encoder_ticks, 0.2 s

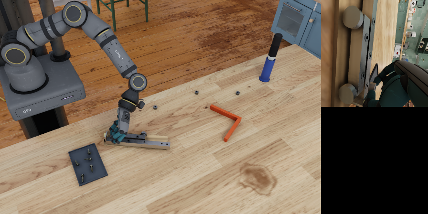R joints -77 60 -42 87 -21 60 59, 446 187 36, -18 -69 -71, 97 -25 0, 5, tips 14 27 90, 15 52 91, 5 38 54. Torso joints 480. Base. Camera 1115 5 846, -62 36 -70, 49 87 1
1177,2730,1571,3038,1813,2732,2721,5,14,27,90,15,52,91,5,38,54,480,0,0,2048

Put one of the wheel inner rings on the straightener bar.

1179,2734,1572,3040,1813,2726,2723,0,15,30,89,15,50,90,5,38,54,480,0,0,2048
